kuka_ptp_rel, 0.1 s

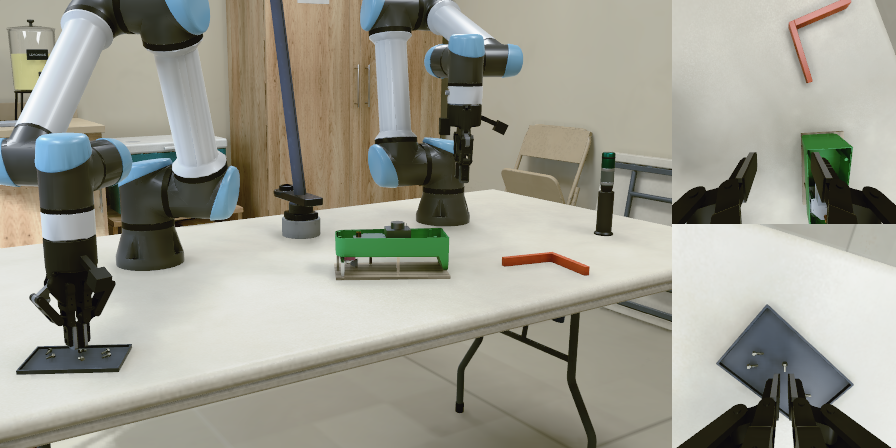R joints -42 23 110 133 90 123, 562 -689 47, 0 0 -100, 26 -97 0, 8. L joints 14 -11 121 111 89 72, 403 194 202, 0 -1 -100, 85 -53 1, 58. Camera 1699 -909 452, -84 50 -21, 51 86 0

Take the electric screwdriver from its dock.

R: GRIP(9.3)
L: PTP_REL {A1 -3.47, A2 -1.97, A3 0.62, A4 -1.31, A5 0.09, A6 -3.84}
L: GRIP(51.8)
